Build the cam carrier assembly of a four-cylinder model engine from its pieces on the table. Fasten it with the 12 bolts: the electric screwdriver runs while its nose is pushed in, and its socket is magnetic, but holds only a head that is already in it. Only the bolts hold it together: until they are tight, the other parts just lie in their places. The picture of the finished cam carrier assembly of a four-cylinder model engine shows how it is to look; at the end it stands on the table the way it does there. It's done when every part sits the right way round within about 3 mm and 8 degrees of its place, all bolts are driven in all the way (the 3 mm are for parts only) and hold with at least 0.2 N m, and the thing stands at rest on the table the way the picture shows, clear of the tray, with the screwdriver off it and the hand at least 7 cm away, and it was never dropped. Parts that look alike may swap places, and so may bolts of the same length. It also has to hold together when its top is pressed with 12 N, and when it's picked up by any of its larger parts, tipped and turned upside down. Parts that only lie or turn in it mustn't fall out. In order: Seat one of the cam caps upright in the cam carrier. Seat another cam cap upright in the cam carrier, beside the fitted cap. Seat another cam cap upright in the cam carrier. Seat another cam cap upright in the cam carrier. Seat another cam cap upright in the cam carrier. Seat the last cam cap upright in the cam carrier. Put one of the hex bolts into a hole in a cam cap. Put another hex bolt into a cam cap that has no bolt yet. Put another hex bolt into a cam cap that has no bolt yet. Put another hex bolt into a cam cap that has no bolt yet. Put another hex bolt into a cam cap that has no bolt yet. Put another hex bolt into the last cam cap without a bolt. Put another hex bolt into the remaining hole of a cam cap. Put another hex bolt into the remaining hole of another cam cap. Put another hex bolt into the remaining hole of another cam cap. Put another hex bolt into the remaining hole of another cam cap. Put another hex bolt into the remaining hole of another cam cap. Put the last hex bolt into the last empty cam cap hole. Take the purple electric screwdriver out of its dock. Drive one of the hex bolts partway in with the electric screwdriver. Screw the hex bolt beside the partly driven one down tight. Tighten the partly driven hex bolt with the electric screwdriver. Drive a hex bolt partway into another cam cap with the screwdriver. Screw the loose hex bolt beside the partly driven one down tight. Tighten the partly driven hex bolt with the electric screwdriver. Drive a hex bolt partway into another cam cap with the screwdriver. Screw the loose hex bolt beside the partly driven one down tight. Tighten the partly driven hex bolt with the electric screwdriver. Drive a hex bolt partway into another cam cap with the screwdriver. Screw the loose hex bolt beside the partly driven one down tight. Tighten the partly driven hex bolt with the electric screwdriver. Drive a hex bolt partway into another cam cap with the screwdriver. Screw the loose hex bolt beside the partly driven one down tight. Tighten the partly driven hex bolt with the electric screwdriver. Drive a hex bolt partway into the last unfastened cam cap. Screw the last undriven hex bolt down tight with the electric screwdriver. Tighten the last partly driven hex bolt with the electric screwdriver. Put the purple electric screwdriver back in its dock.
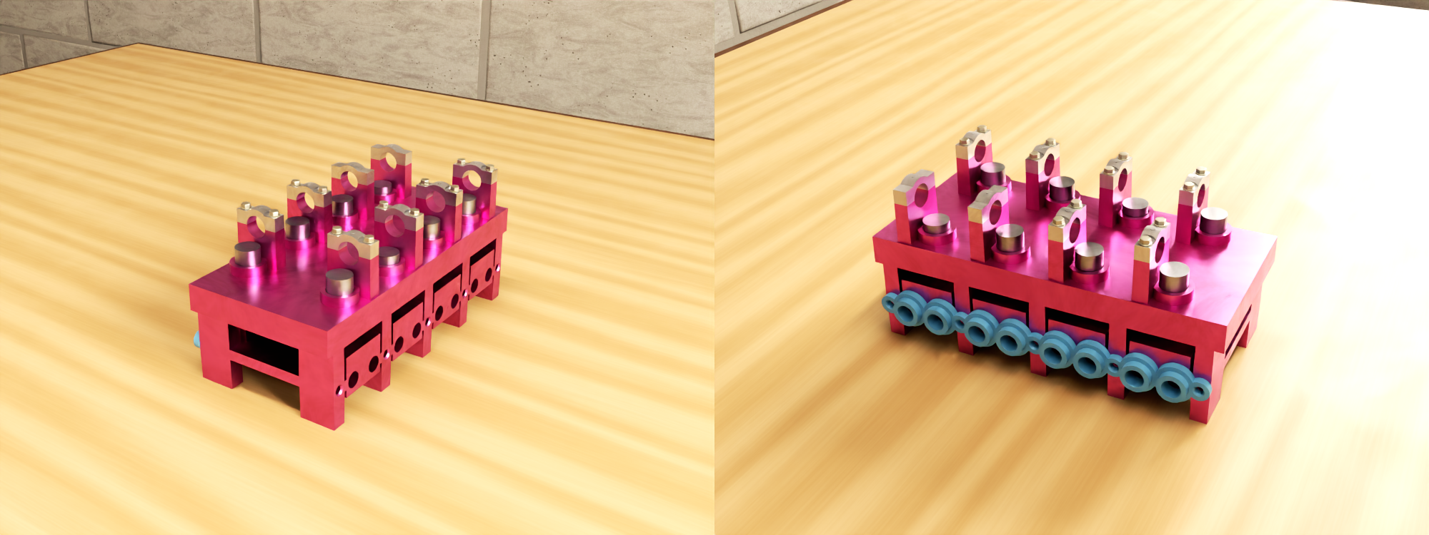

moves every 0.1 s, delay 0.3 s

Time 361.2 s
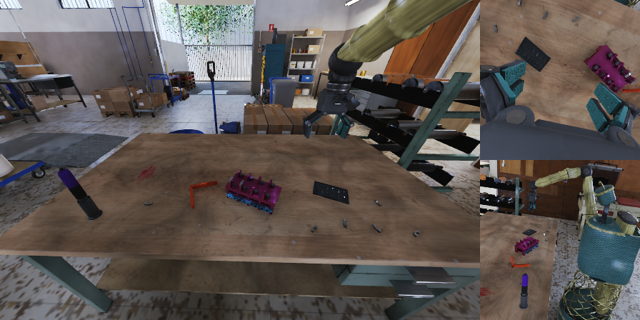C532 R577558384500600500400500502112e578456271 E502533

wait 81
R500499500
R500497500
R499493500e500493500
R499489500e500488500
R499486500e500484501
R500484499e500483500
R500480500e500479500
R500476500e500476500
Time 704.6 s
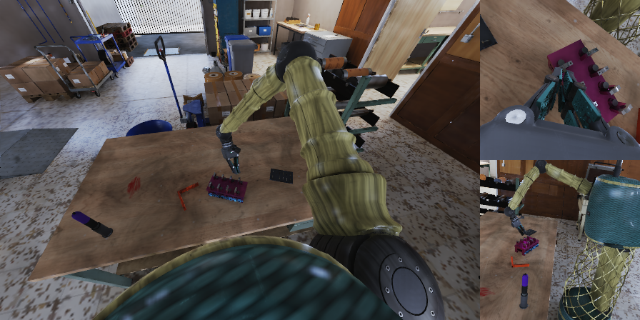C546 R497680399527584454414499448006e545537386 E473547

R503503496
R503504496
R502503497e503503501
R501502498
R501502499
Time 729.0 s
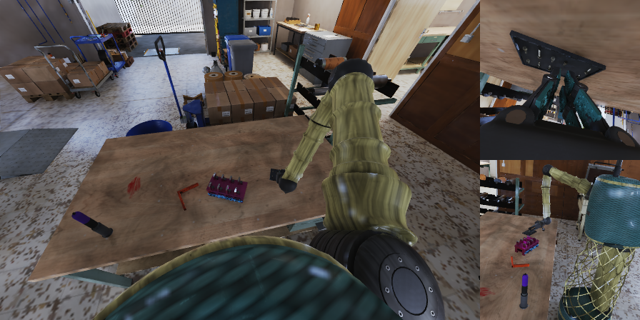C546 R568701409510564576401500514011e588548382 E473547

R499505501500501500500
R499503500
R499502499
hold
R500501500
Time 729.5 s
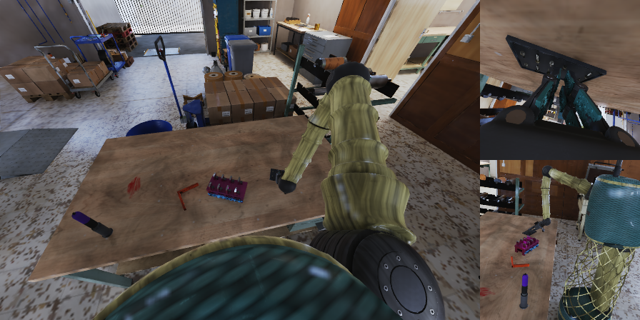C546 R568704410511564576401500515011e588550383 E473547

hold
hold
R500500499
R500501499
R500501500
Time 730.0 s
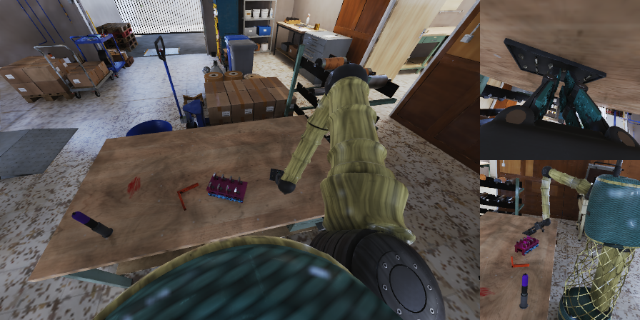C546 R568704410511564576401500515011e588551383 E473547

R499501500e504502499
R500500500e500500500
hold
hold
hold
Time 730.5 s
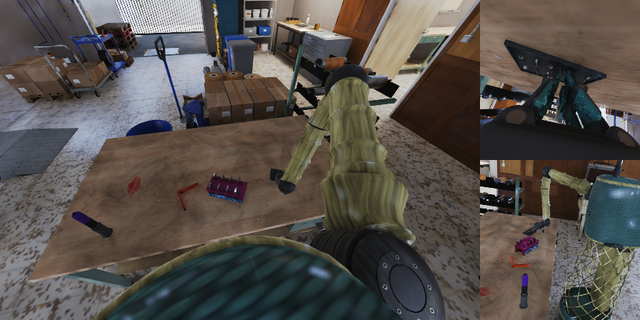C546 R568705410511564576401500515011e588551383 E473547

hold
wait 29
R499500500500500500496
hold
hold
hold
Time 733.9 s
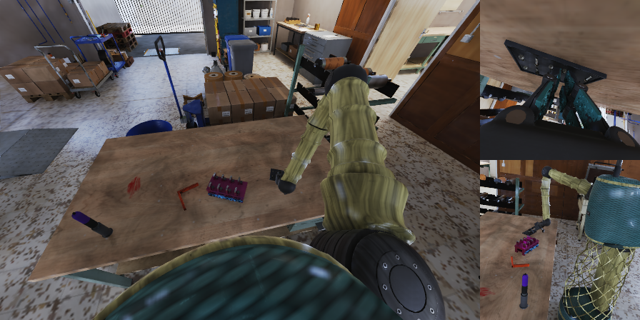C546 R568705410511564576401500515011e587551383 E473547

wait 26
R500498500
R499496500
R497492500499500501500
R493488499497501502500
R487484498493503505500
R479481497489505508500
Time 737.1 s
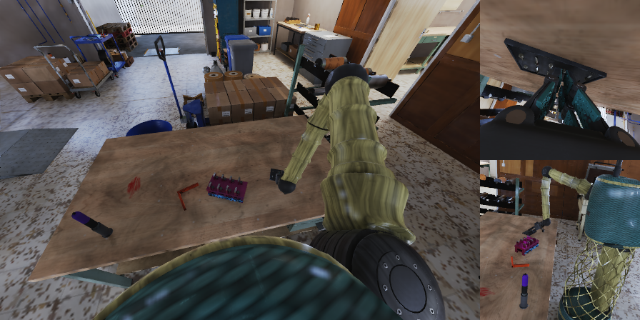C546 R568704410511564576401500515007e588549383 E473547

R471480497485507512500
R463481496481510516500
R457482495478512518500
R454482494477513519500
R452482494476513518500
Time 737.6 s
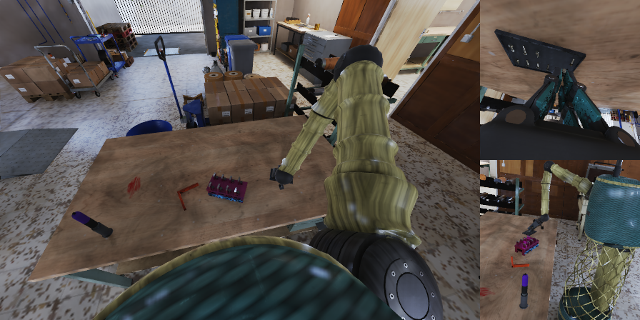C546 R558695408506579562404488524007e589532378 E473547

R452482494475514517500
R454484494476514516500
R458486495478512514500
R462488495479511512500
R460488495477511511500e423491497
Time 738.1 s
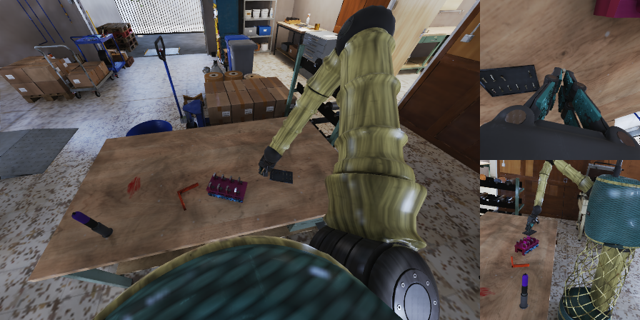C546 R533686405488596524420476555007e570514375 E473547

R456489494474511511500
R457491493474510510500
R462494493476509509500
R471498494481507508500
R479501496487504506500
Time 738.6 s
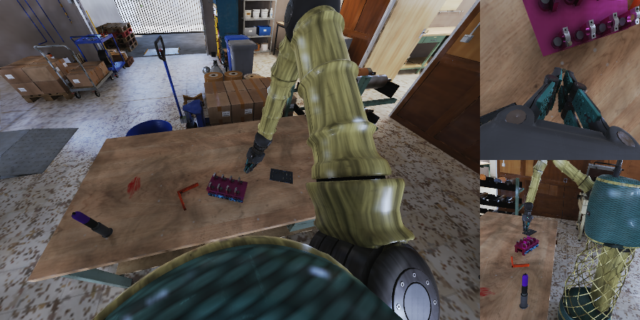C546 R512679402468594488438489578007e535511374 E473547

R487503497492502504500
R493504498
hold
hold
hold
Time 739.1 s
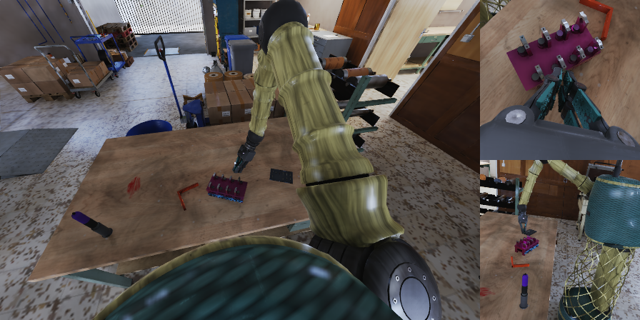C546 R499679400457584468446504584007e529518376 E473547

hold
hold
hold
hold
hold
hold
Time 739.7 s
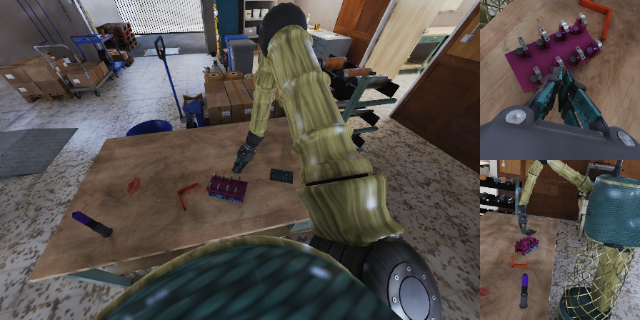C546 R499679400457584468446504584007e529518377 E473547

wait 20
R499501499
R497502498
R496502497
R495502497
R495502497
R495503498
R496504498
R497503499
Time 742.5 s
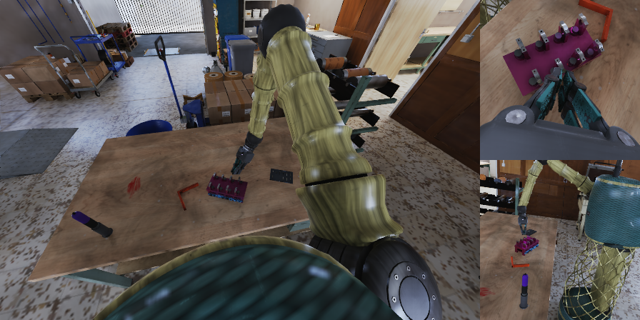C546 R497681399457584468446504584007e529519377 E473547

R498502499
R499502499
hold
R500501499
R500501499
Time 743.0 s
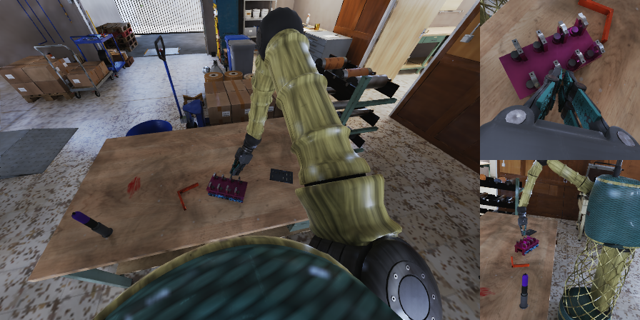C546 R496682398457584468446504584007e528520377 E473547

hold
R500501500
hold
R499501499
hold
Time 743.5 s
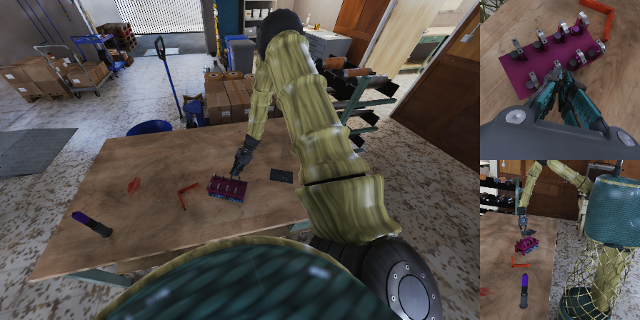C546 R496683398457584468446504584007e528521378 E473547

hold
R500500500
hold
R500501500
R500501500
R500501500
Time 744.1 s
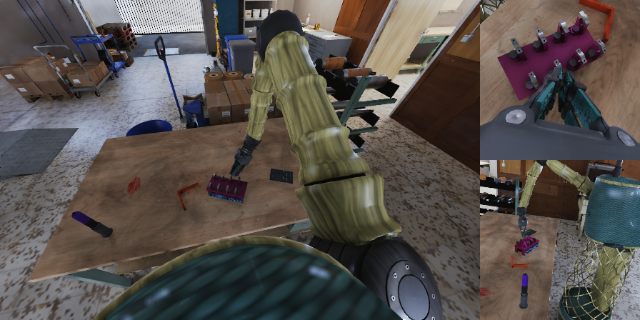C546 R496684398457584468446504584007e528521378 E473547

R500502500
R500502500
hold
R500501500
R499501500
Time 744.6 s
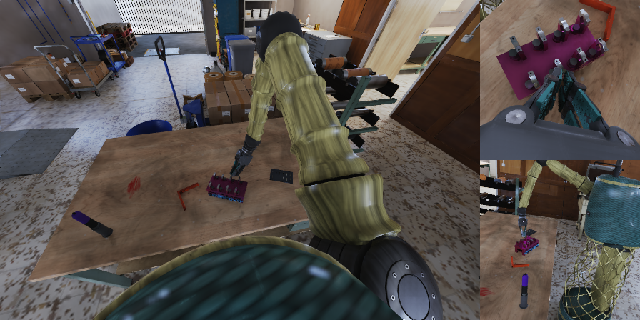C546 R496685398457584468446504584007e528522378 E473547

R499501500
hold
hold
R500500500
R500501499
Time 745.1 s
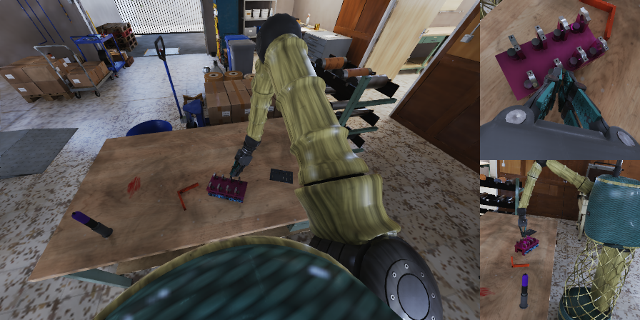C546 R496685399457584468446504584007e528523378 E473547

R500500500
hold
hold
R500500499
hold
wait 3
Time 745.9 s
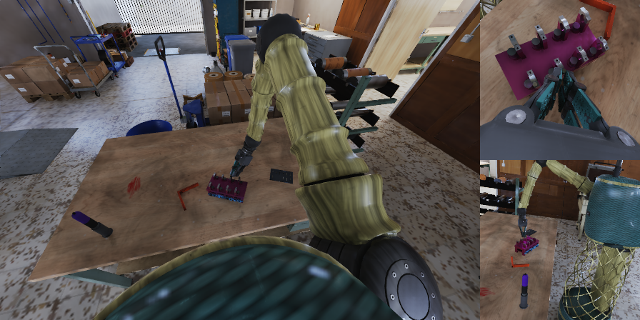C546 R496685398457584468446504584007e528523379 E473547

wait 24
R500500499
R500501498
hold
R500501498
hold
hold
R499501499
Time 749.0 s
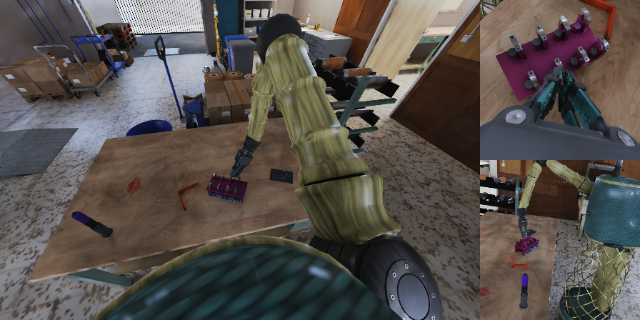C546 R496685398456584468446504584007e529523379 E473547

R499501500
hold
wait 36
R499501500500501500505
hold
hold
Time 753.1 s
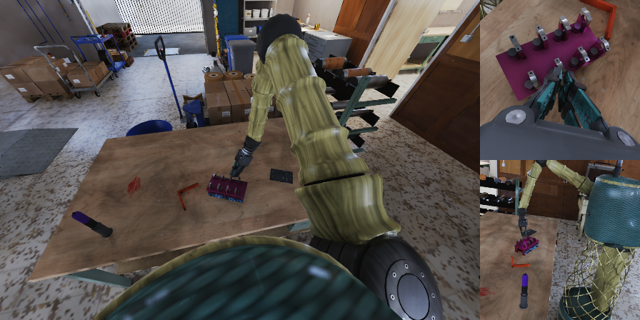C546 R496686398456584468446504584007e529523379 E473547

hold
hold
hold
hold
hold
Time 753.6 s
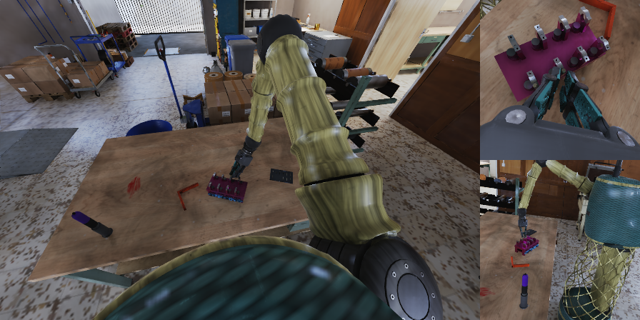C546 R496686398456584468446504584012e529523379 E473547

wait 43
R500499499
R500496499
R500493500
R500489500
R502485500500499499500
R507482501502498497500
R513480503504496494500
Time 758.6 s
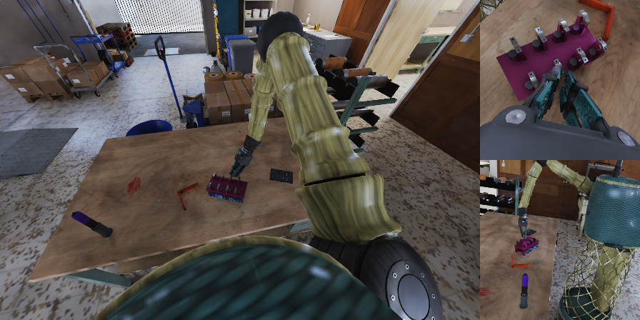C546 R496683398456584468446504584012e529521378 E473547

R522480505506494491500
R531483507509491488500
R540486508512489485500
R545489508514487483500
R547493509516486483500
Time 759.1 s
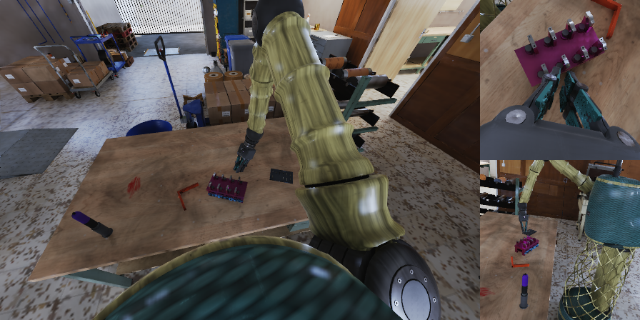C546 R506674400470591473440503580012e523509370 E473547

R546499509518486483500
R546506508519486484500
R544512506519486485500
R542518505520486486500
R541522504521486486500
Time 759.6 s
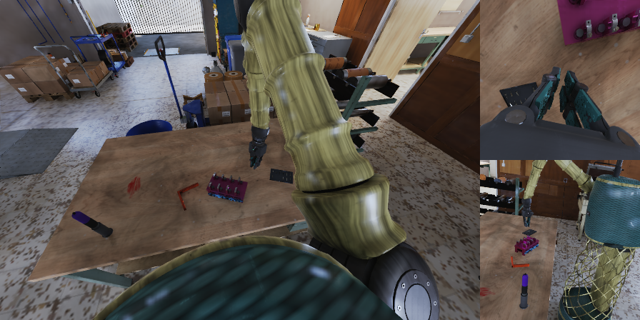C546 R530671405501600499423502563012e515502363 E473547

R541525503522486488500
R541527503522485489500
R542528502523485491500
R540528502523486492500
R537527500522487494500
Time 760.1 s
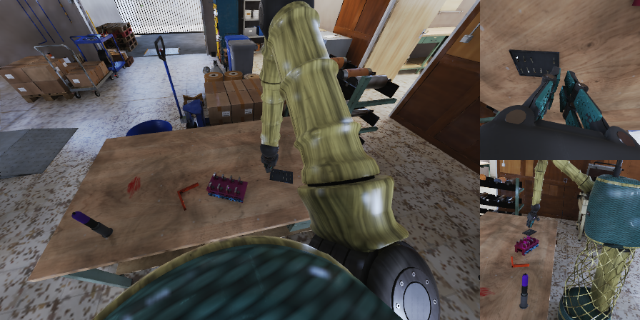C546 R552683407519591538409501542012e534511374 E473547

R533526500520488495500
R527522500516490497500
R520517500511493498500
R512511499507496499500
R505507498
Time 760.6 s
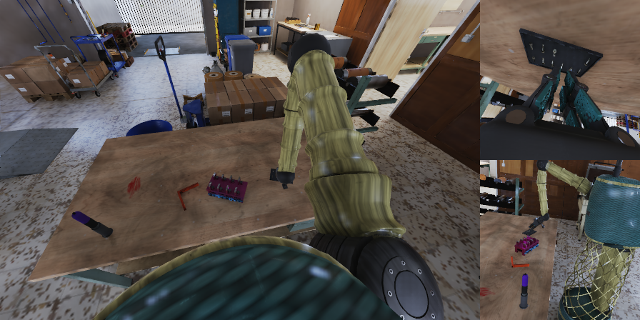C546 R571697408515569571402500521012e555538386 E473547

R501503499
hold
hold
hold
hold
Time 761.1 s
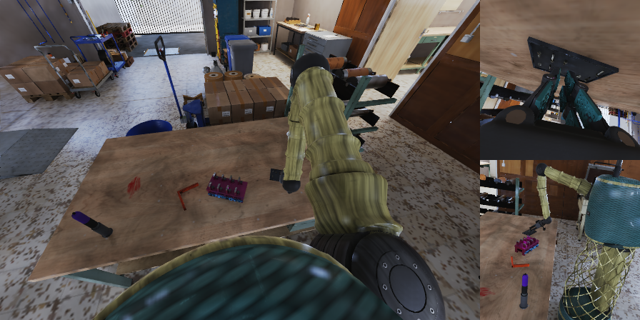C546 R574700408513565575401500517012e558545387 E473547

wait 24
R500500500
R500503500
R500505499
R500505499
R500505500
R499504500
R499503499
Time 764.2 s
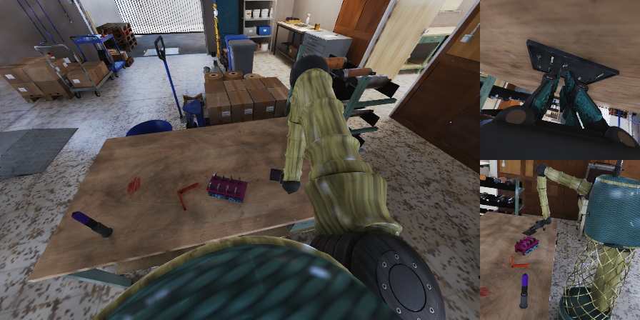C546 R574702408513565575401500517012e558547388 E473547

R499502499
hold
R500501500
hold
hold
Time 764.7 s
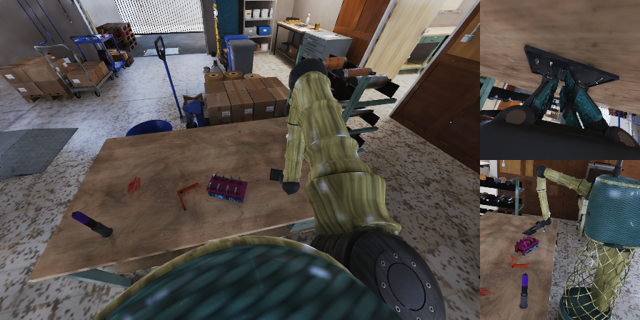C546 R574704408513565575401500517012e558549388 E473547

R499500500
R499501500
hold
R500501499
hold
R500499500
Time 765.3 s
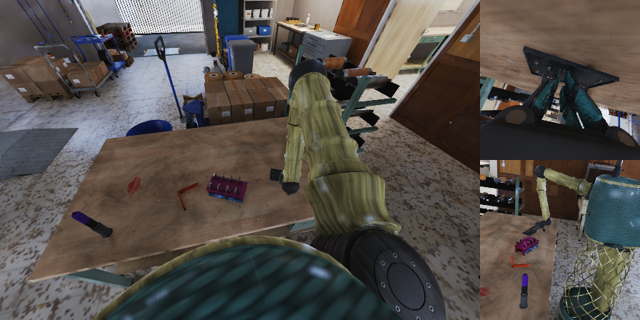C546 R574705408513565575401500517012e558549388 E473547

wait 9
R500500499
hold
hold
hold
hold
hold
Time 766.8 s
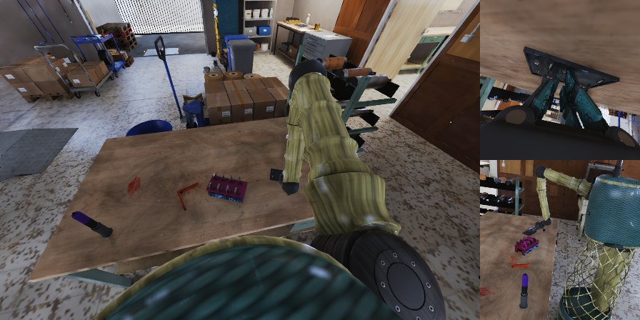C546 R574705408513565575401500517012e558549388 E473547

hold
hold
hold
hold
hold
hold
hold
hold
hold
hold
hold
hold
hold
hold
hold
R499499500500500500495
hold
hold
R500500499
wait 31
R500498500
R500496500500501500500
R497491500
R492486499498502500500
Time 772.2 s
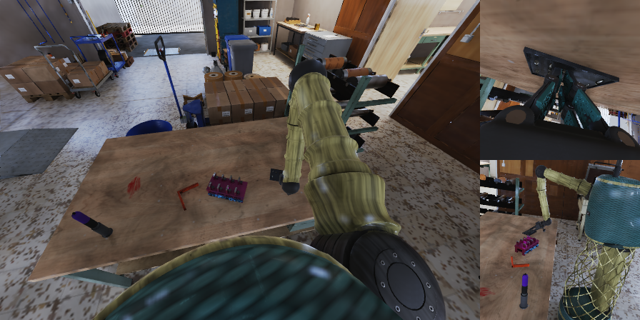C546 R574704408513565575401500517007e558549388 E473547

R485481499494504501500
R477477500490506502500
R469474500486508504500
R461473500482511505500
R456473500480512506500
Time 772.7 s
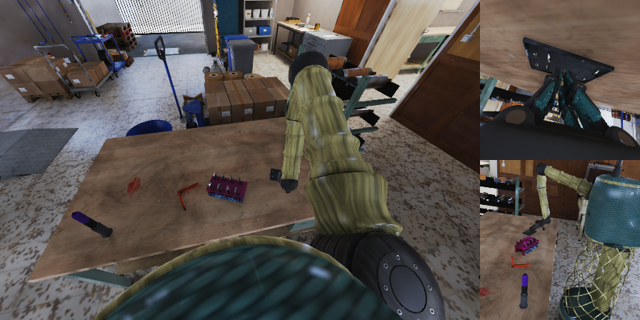C546 R570698408515569571402500522007e554537385 E473547

R454473500479513507500
R454473499479513509500
R454472498479513510500
R456472498480513511500
R455474498481513512500
